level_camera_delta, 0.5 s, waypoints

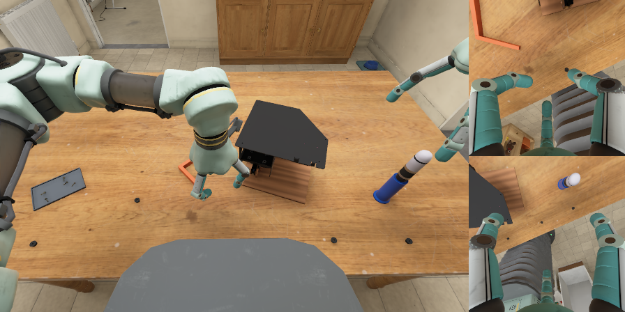R 346 248 283, 0 100 0, 56 0 -83, 142, tips 0 -82 147, 71 41 147, -71 41 147. L -42 439 279, 0 100 0, 100 0 -4, 59, tips 0 46 146, 28 -16 135, -28 -16 135. Base. Camera 624, 0 77 63, 100 0 0

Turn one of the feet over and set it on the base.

R500500500i500500500m500500500 L537625426500503499472t500478487i492505497m508505497
